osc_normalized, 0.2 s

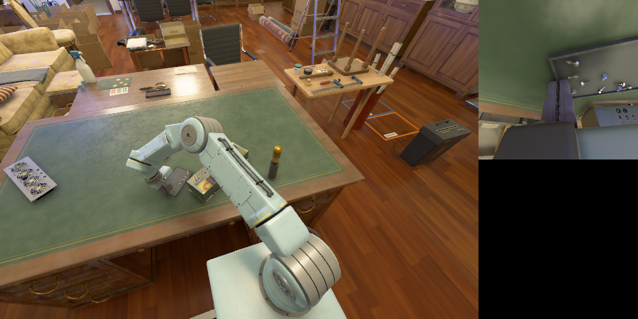R 540 341 778, -14 -16 -98, 76 -65 0, 3. Base. Camera 14 161 1525, 62 -20 -76, -30 -95 0

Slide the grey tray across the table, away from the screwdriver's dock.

[-0.034, 0.032, 0.000, -0.002, -0.011, 0.012, 1.00, 0.000, 0.000, 0.000]
